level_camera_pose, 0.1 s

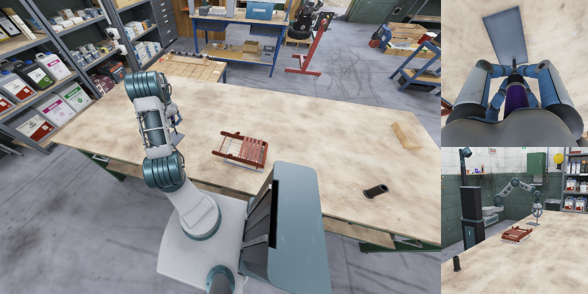R -298 663 665, -2 100 0, -5 0 100, 21, tips 0 -20 155, 19 0 156, 0 20 155, -19 0 154. Base. Head -75 54. Camera 775, 0 81 59, 100 0 0
R425666416498600500495500600021t500500500i500500500m500500500r500500500 B500500500 E500500

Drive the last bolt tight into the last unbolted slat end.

R425666416498600500497500600006t501523487i461498471m503462472r534498476
